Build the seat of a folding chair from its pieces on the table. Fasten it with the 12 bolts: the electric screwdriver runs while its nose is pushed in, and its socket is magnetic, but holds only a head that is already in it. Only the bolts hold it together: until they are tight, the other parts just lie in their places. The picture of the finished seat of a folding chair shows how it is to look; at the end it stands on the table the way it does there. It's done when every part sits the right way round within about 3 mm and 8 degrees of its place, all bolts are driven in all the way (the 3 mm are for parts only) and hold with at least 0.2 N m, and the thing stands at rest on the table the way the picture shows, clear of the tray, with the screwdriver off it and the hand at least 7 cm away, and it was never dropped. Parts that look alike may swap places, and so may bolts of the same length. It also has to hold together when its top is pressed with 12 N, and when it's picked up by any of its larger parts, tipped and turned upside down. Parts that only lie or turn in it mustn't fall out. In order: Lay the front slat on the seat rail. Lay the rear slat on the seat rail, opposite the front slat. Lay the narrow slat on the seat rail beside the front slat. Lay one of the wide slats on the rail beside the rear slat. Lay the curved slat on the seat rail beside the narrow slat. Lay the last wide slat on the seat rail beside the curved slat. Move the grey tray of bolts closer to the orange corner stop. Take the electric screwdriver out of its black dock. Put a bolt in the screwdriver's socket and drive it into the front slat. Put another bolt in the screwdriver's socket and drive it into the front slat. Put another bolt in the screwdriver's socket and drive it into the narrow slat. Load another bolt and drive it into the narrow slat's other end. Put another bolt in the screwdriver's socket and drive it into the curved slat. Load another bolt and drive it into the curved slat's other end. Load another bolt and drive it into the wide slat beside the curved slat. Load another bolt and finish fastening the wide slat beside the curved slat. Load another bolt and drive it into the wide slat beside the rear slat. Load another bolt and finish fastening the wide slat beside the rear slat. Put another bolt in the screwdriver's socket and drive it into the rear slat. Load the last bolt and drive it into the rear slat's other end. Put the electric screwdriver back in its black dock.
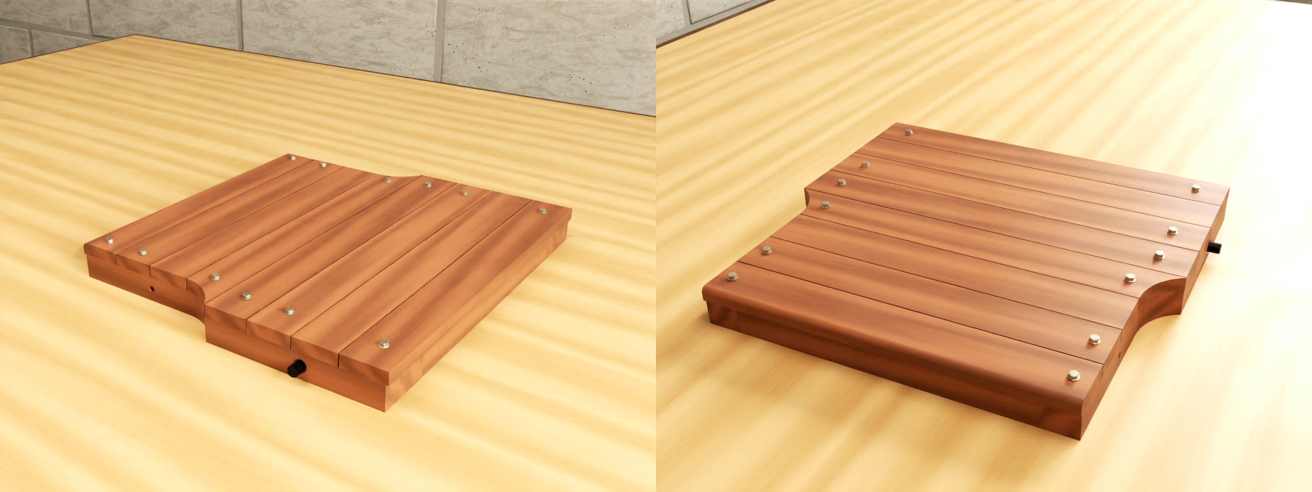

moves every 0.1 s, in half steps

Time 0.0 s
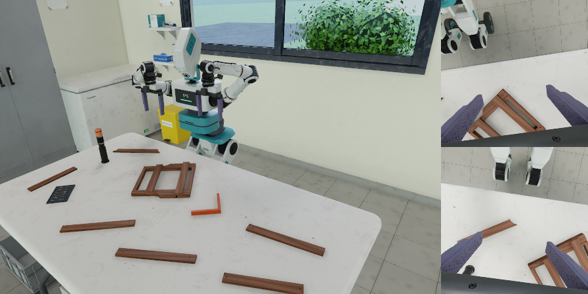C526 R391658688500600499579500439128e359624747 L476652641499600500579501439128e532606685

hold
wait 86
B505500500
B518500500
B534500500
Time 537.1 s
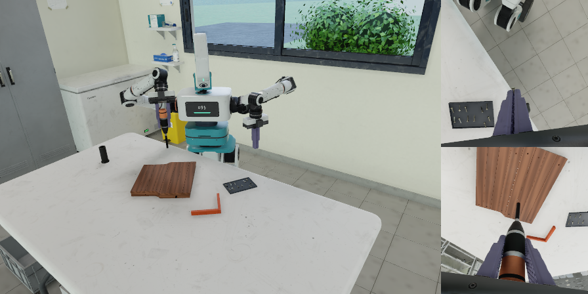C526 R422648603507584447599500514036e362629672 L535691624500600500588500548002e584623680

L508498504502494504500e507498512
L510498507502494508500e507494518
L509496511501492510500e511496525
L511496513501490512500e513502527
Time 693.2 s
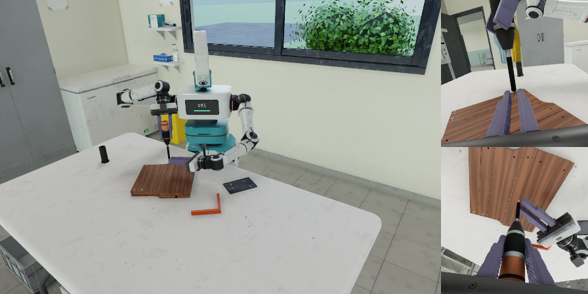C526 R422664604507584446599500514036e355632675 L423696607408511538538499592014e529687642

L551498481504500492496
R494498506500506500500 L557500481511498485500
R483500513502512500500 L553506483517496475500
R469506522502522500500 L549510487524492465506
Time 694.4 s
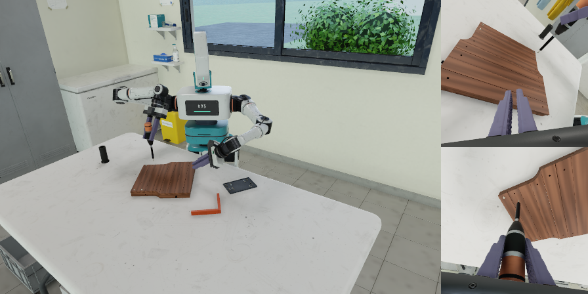C526 R391674625469584455583500444036e346630687 L455702598426560531483440578010e547665639

R477530519500516502500 L549514489522470457500
R489524509500508500500 L549510489520468459500
R496516504 L547508488518468461500
R500508502 L547508488516466463500
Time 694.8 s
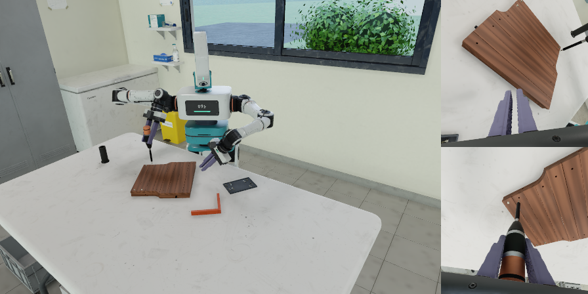C526 R389679627467584457579500439036e345632688 L465704596441577525447440560010e549657639

L549510491516464463500
L549510489514462463500
L547508488510460462500
L549508489508460462500
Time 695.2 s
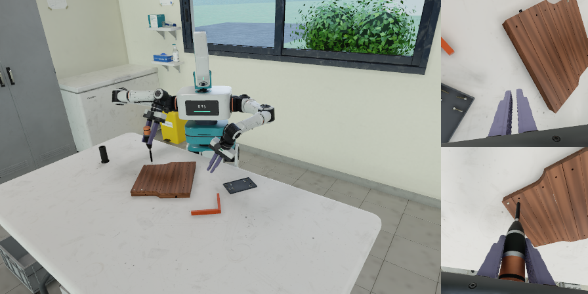C526 R389679627467584457579500439036e344632688 L476706593458589518418454535010e551650640

L551508489508458464500
L551508489506456466500
L551506487502456468500
L551506487500456468500
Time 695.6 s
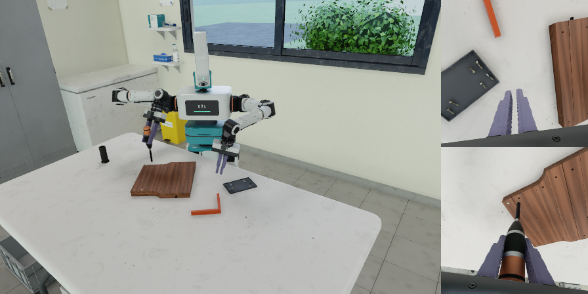C526 R389679627467584456580500439036e344632688 L487708590477597510403476503010e551643641

L549508489498456468500
L547506488495456472500
L545504490493460474500
L536504492495468480500
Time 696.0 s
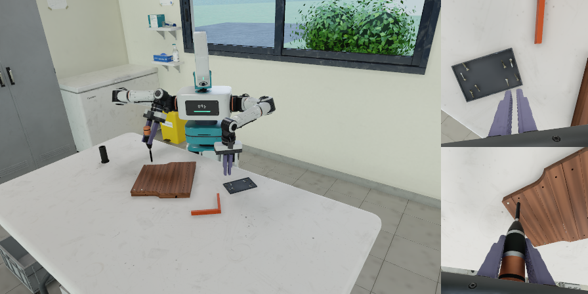C526 R389679627467584456580500439036e344632688 L497709588496600502404496473010e550639642

L522504493497480488500
L512502495498490494500
hold
hold
L500500500500500500500
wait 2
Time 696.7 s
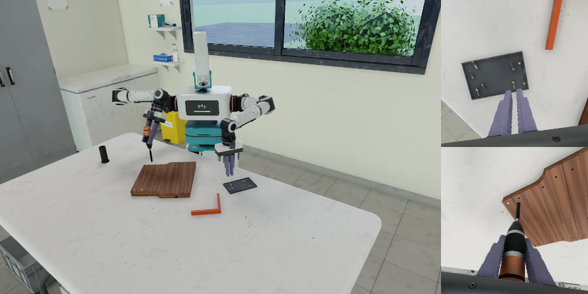C526 R389679627467584456580500439036e345632688 L499710587500600501406500466010e550638642

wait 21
R500500500 L500510500
R500502502 L500528496500498500500
R502506502 L502542492e496512496
R502508502 L502546492
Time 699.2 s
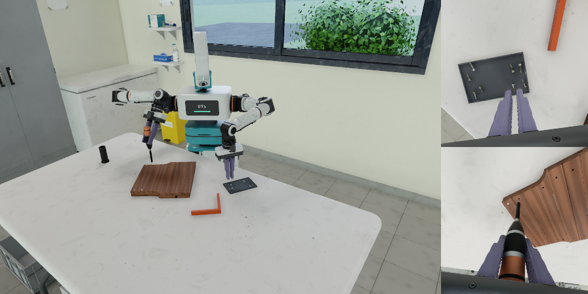C526 R389680627467584456580500439036e344632688 L499715586500600501406500465010e549640642

R502508504 L502540494
R500508504 L500528498
R500506502 L500516500
R500506502 L500512500
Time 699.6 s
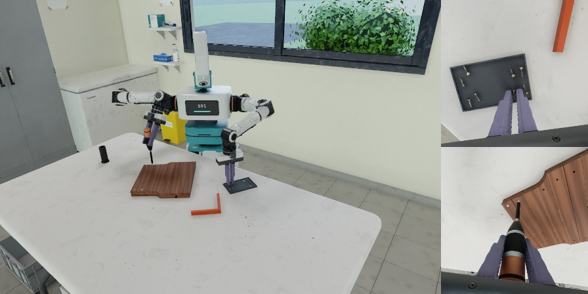C526 R389682627467584456580500439036e344633688 L499721586500600501406500465010e549642641

L500508498
L500504500
hold
R500498500
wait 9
R500498500 L500502500500500500497
R500500500
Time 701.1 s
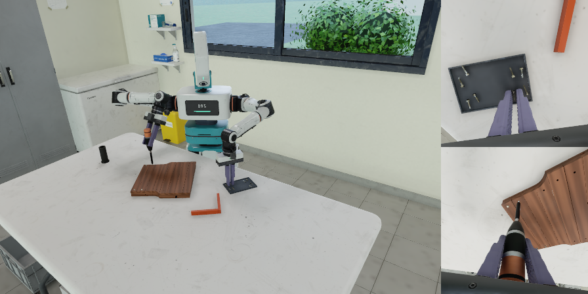C526 R389683627467584456580500439036e344633688 L499722585500600501406500465010e549643641

R500502500
R500506500
R500506500
R500506502
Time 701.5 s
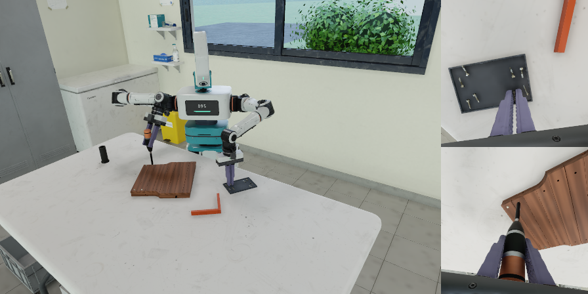C526 R389684627467584456580499439036e344634688 L499722585500600501406500465007e549643641

R502506502 L500502500
R502508500 L500502498
L502502496
R500508498502500500500 L504502492
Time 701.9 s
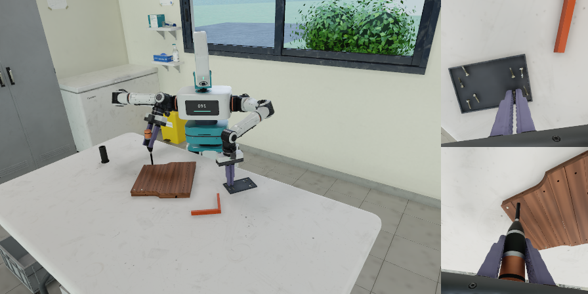C526 R390684627467584456579500439036e344634688 L499722585500600501406500465007e548643641

R502508500 L505502488
L505502490
R500508502 L502502494500500500503
hold
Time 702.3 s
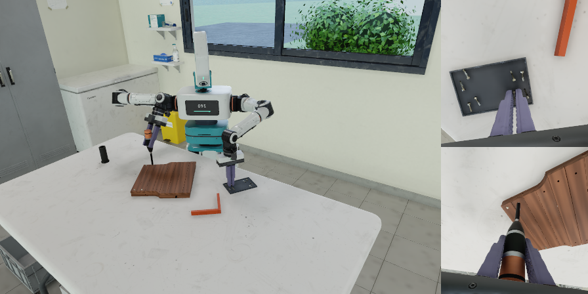C526 R390684627467583456579500439036e344634687 L500722584500600501406500465007e548643640

R498508502
R498508500
hold
R498508500
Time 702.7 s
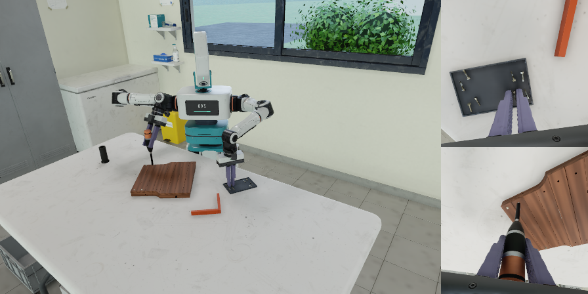C526 R389685627467584456579499439036e344634688 L500722584500600501406500465009e548643640

hold
R500508500 L500502500
L500502502
L498502506
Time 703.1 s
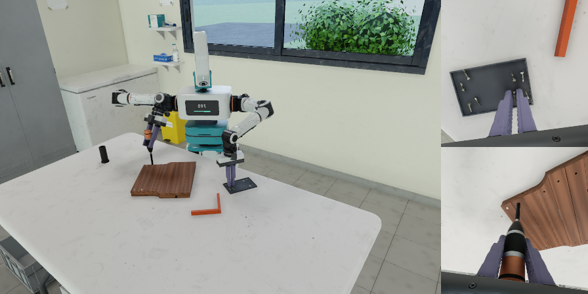C526 R390685627467584456579500439036e344634688 L500722584500600501406500465009e548643640

L495502510
L495502512
L496500508
hold
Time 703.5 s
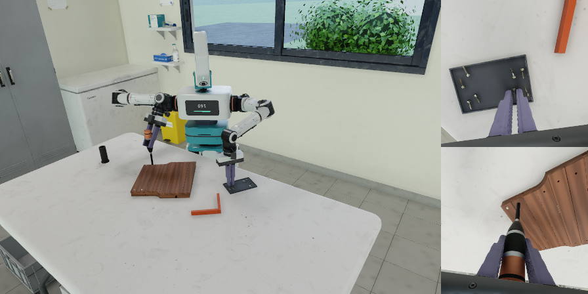C526 R390685627467584456579500439036e344634688 L500722585500600501406500465009e549643641

L498500502
L498500502500500502497
hold
L500500500500500500497
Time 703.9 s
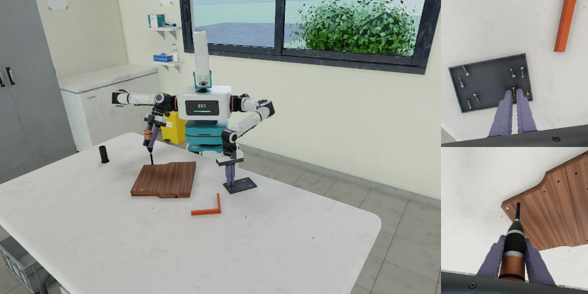C526 R390685627467584456579500439036e344635688 L500722586499600501406499465009e549643641

L500502500500500500497
L500502498500500500497
L500500498500500500497
hold
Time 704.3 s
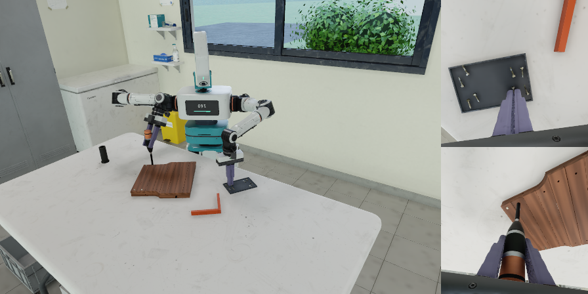C526 R389685627467584456579500439036e344634688 L500722586499600501406500465002e549643641

hold
hold
hold
hold
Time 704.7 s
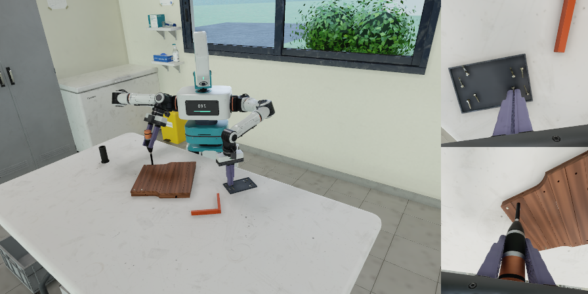C526 R389685627467584456579500439036e344635688 L500722586499600501406500465002e549643641

hold
hold
hold
hold
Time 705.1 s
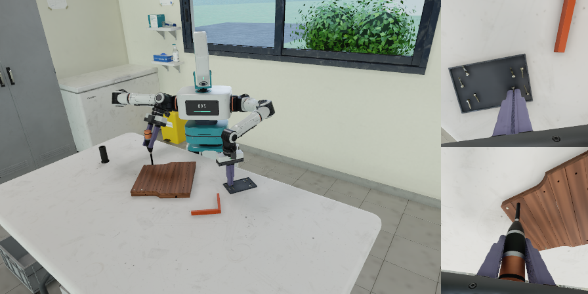C526 R389685627467584456579500439036e344635688 L500722586499600501406500465002e549643641

hold
hold
hold
hold
